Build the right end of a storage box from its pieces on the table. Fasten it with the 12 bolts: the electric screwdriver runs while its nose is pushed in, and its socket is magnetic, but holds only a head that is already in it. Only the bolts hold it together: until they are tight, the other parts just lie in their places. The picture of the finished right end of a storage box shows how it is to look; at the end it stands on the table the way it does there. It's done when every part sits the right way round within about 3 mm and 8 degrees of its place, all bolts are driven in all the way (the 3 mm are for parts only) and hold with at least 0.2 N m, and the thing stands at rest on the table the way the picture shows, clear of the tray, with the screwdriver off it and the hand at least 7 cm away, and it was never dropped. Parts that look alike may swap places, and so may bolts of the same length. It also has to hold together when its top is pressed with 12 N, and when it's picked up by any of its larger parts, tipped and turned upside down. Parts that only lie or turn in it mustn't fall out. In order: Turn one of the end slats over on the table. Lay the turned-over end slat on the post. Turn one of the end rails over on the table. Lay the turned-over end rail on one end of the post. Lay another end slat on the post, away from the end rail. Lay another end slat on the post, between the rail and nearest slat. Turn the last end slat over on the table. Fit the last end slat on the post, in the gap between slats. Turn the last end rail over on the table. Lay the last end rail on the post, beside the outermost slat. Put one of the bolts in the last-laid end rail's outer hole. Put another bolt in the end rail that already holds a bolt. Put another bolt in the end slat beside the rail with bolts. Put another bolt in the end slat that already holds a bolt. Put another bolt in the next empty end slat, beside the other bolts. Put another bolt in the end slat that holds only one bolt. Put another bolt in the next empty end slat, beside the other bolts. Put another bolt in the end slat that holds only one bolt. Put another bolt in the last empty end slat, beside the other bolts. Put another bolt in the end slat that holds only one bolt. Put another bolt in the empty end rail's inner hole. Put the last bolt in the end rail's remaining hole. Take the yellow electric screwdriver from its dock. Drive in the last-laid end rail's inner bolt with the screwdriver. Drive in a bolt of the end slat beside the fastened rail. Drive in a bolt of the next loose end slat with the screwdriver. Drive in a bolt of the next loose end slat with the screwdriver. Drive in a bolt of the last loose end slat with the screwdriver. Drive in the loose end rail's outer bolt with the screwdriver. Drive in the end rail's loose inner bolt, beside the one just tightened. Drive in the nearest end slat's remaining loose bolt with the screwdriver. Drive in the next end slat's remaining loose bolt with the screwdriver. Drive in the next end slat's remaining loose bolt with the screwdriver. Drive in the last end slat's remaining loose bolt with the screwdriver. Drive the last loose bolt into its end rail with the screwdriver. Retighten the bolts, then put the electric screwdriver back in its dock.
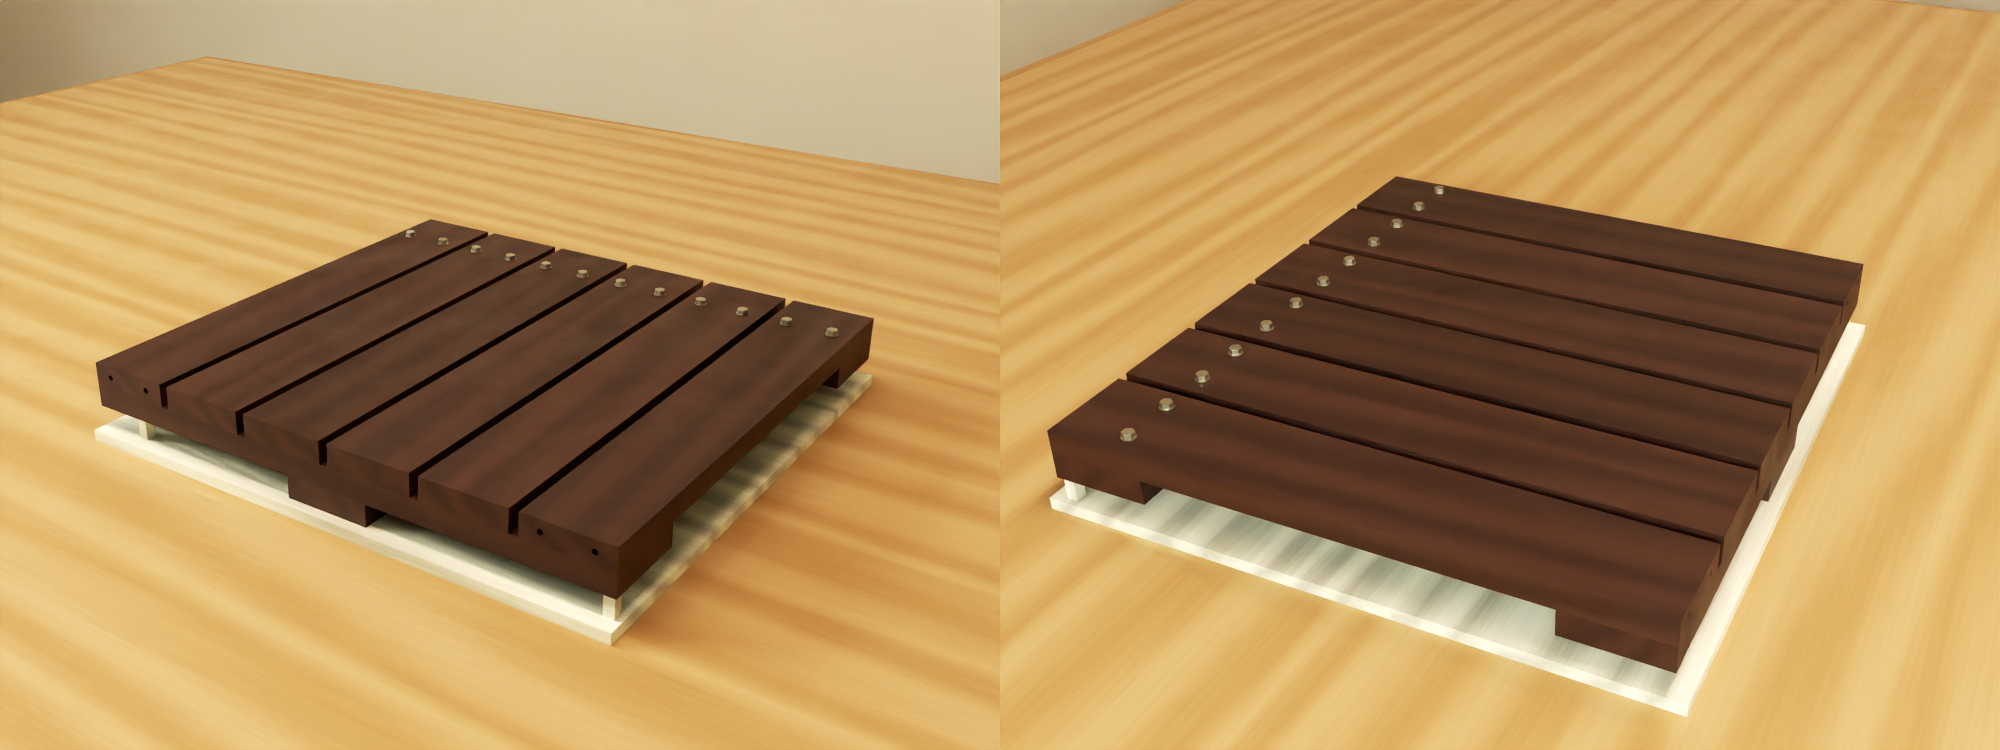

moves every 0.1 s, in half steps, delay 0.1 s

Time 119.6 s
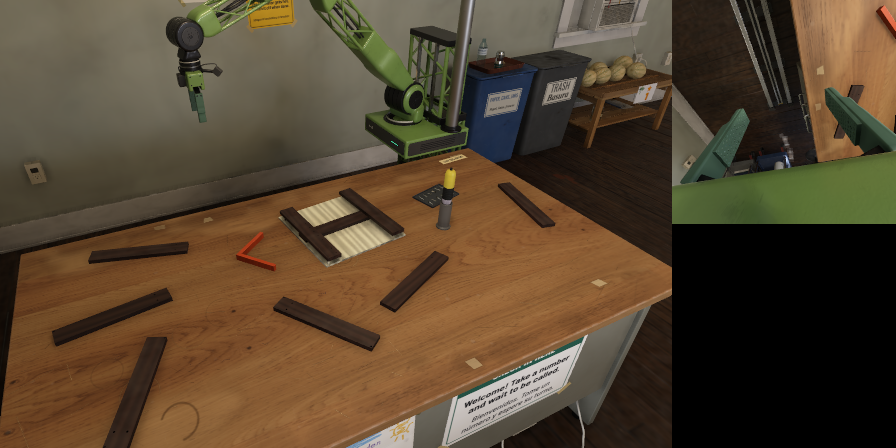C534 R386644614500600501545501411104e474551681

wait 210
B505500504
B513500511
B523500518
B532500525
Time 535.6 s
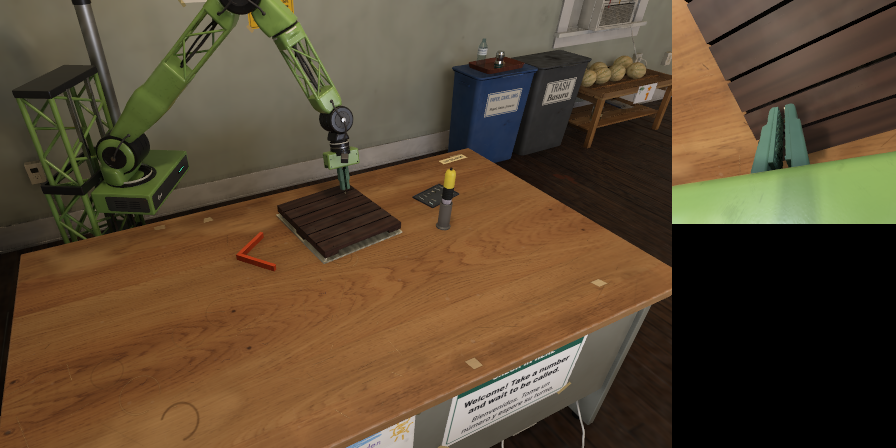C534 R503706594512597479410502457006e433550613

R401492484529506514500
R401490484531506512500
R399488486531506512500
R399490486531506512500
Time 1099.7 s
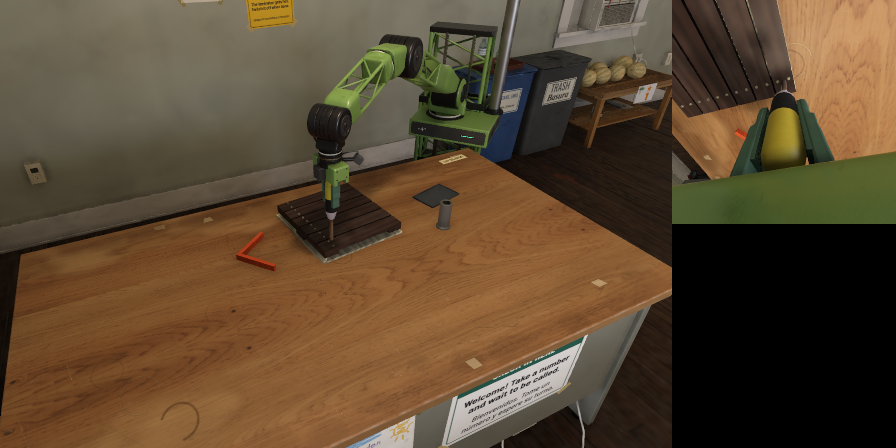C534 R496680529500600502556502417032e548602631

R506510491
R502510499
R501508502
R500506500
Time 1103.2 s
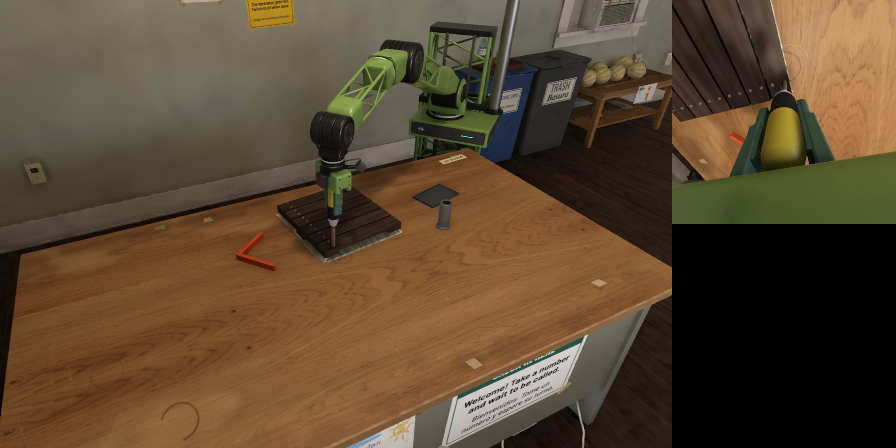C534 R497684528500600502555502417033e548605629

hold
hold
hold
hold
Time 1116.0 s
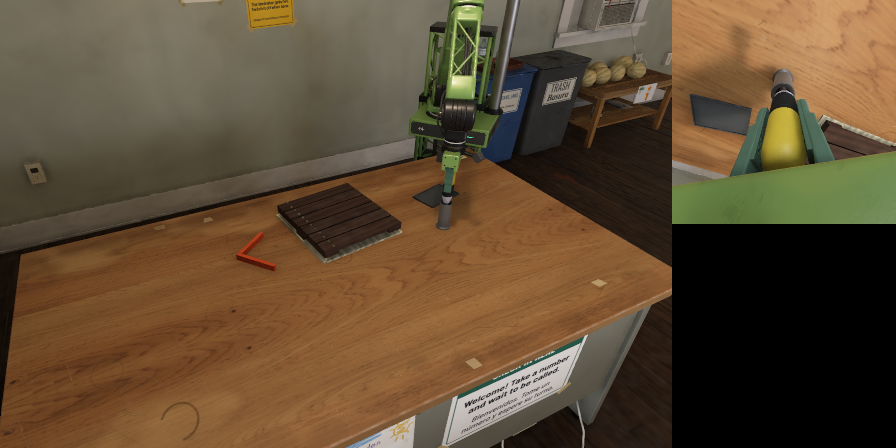C534 R586691570501600500469500405033e600548654

R500508500
R500502500
hold
hold
hold
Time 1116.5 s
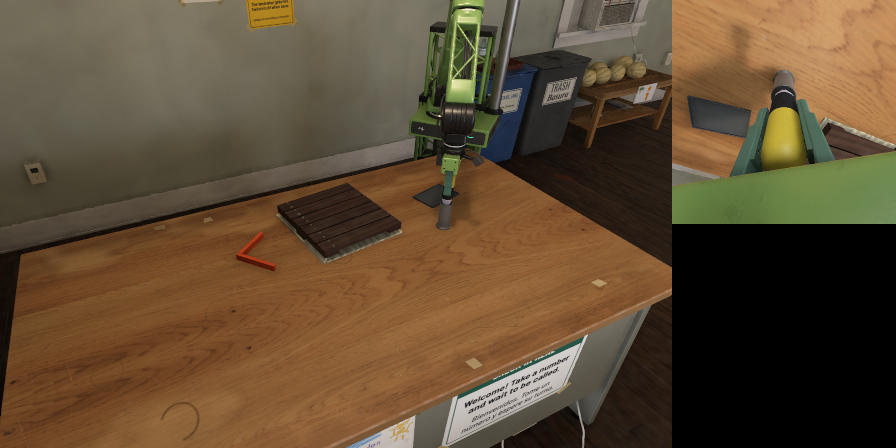C534 R586693570501600500469500405033e599550653

R500498500500500500529
R500500500
hold
hold
R500500500500500500504
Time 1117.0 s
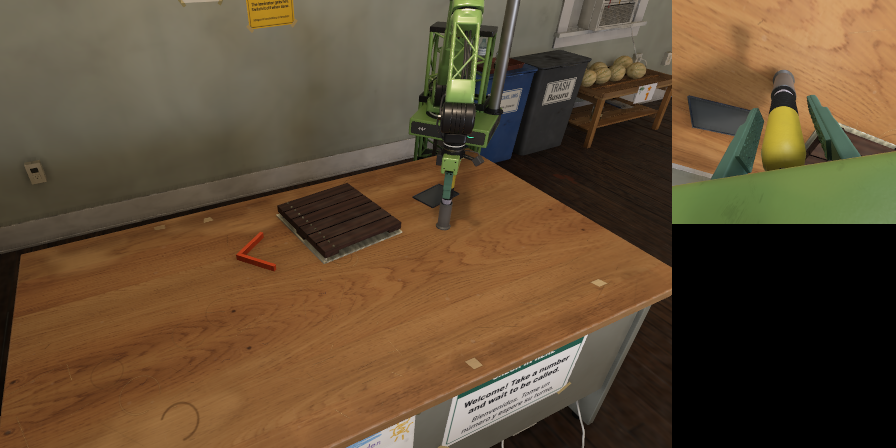C534 R586693570501600500469500405063e599550653

R500488500
R500472500500500500508
R500450500
R503434498500500500504
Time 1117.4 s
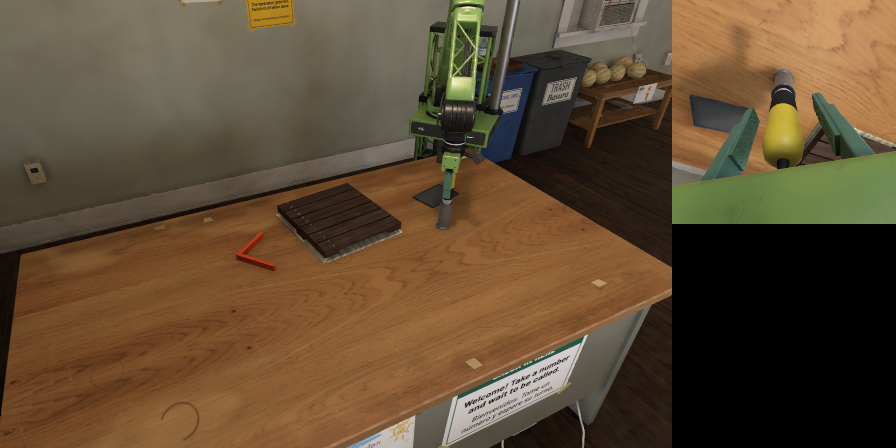C534 R586690570501600500469500405075e600548654

R515424494
R529420489
R538430488
R542442487
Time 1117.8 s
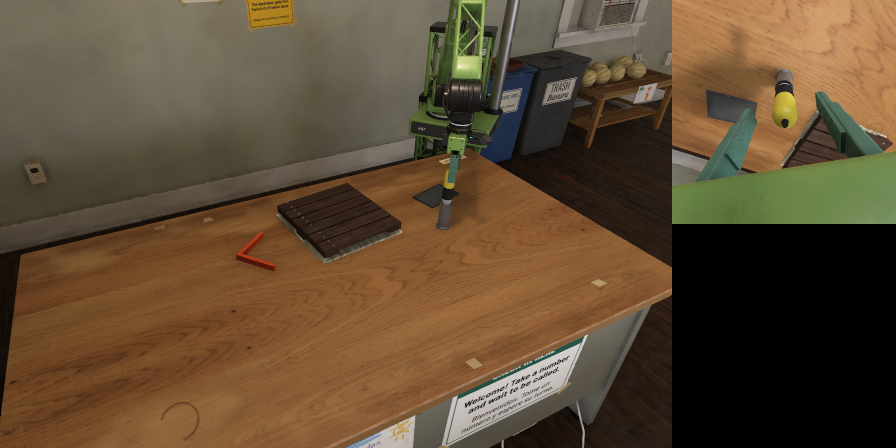C534 R589674569501600500469500405079e603542661

R536458489
R529470492
R517482496
hold
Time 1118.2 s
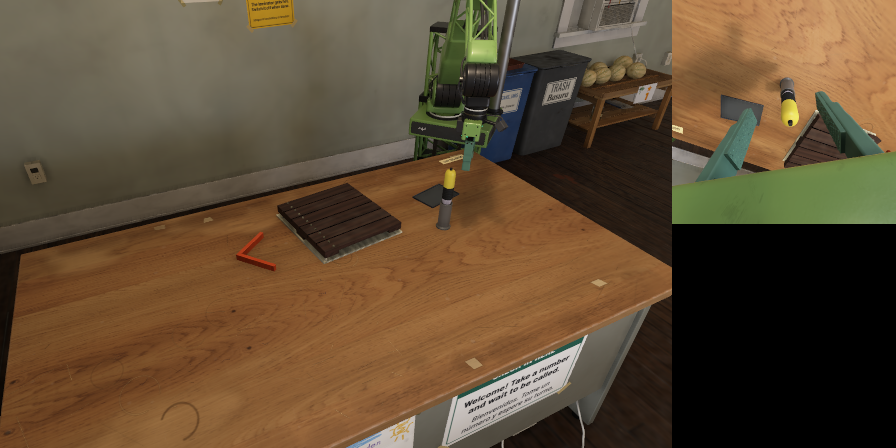C534 R597664566501600500469500405079e608539664

R502500499
hold
hold
hold
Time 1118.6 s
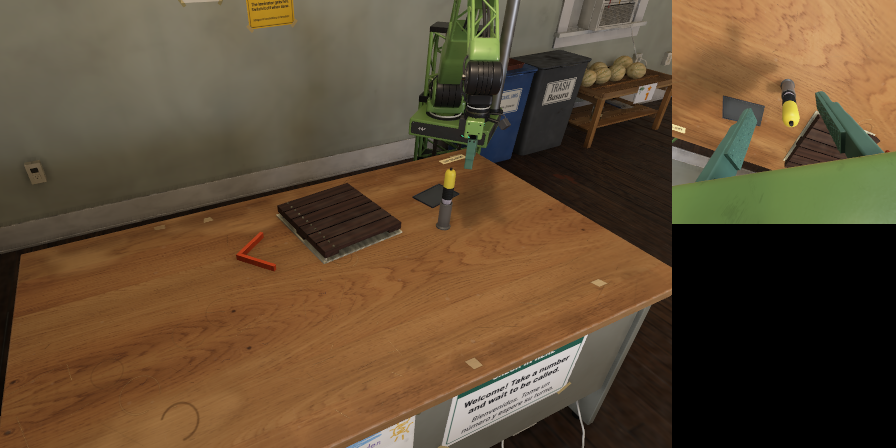C534 R598663566501600500469500405079e608539664

hold
hold
hold
hold
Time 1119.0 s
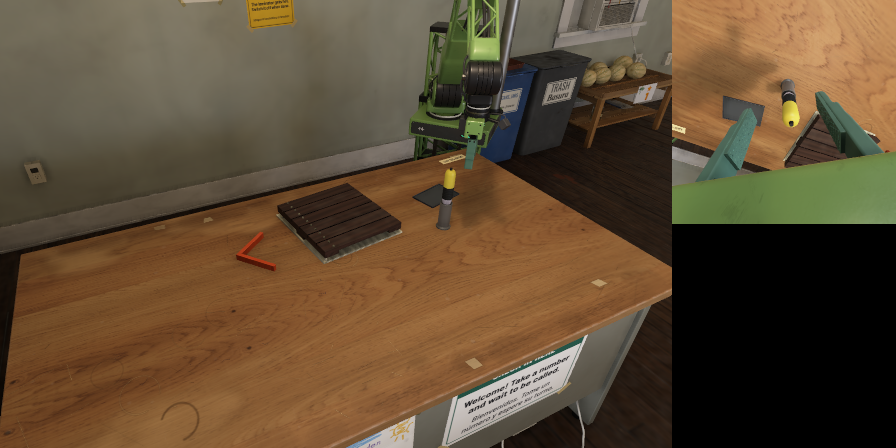C534 R598663566501600500469500405079e608539664

done
